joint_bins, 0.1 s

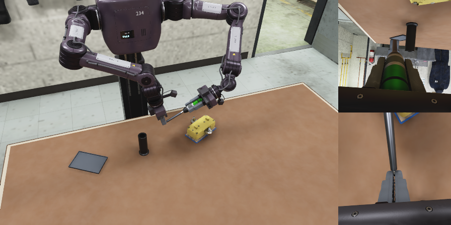R joints 88 14 -109 92 -56 0 -103, 442 46 864, 0 24 -97, 100 0 0, 2. L joints 85 68 -120 98 -17 48 44, 444 175 920, -1 -90 -44, 100 -1 -1, 29. Torso joints 755. Base. Camera 1359 -214 1736, -72 23 -65, 31 95 -1

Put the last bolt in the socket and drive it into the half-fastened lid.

128 128 128 128 129 127 128 39 129 129 128 128 127 128 128 0 128 128 128 128
